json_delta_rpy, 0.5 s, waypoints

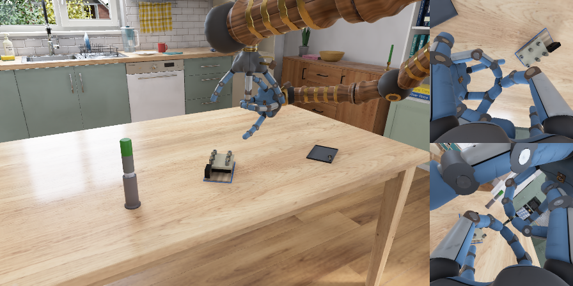R 743 -162 202, 0 100 0, 100 0 0, 0, tips 0 -9 163, 115 0 177, 0 9 163, -116 0 177. L 743 -164 229, 0 0 -100, -65 76 0, 5, tips 0 12 162, 127 0 171, 0 -12 162, -127 0 171. Base. Camera 19 726 524, 66 -65 -38, -70 -71 0

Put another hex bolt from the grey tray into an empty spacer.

{"right": {"position": {"x": -3.7, "y": -36.6, "z": -10.9}, "rotation": {"roll": -1.3, "pitch": 0.0, "yaw": 1.5}, "grip": 0.09, "thumb": {"thumb_x": 0.0, "thumb_y": -9.5, "thumb_z": -0.5}, "index": {"index_x": 17.2, "index_y": 0.0, "index_z": -9.1}, "middle": {"middle_x": 0.0, "middle_y": 10.1, "middle_z": -0.6}, "ring": {"ring_x": -17.2, "ring_y": 0.0, "ring_z": -9.1}}, "left": {"position": {"x": -0.6, "y": 24.8, "z": 25.1}, "grip": 0.00, "thumb": {"thumb_x": 0.0, "thumb_y": -1.2, "thumb_z": -1.5}, "index": {"index_x": 0.7, "index_y": 0.0, "index_z": 0.2}, "middle": {"middle_x": 0.2, "middle_y": 4.0, "middle_z": -2.6}, "ring": {"ring_x": -0.9, "ring_y": 0.0, "ring_z": 0.1}}, "base": {"forward": -0.1, "left": 0.0, "turn_left": 0.0}}
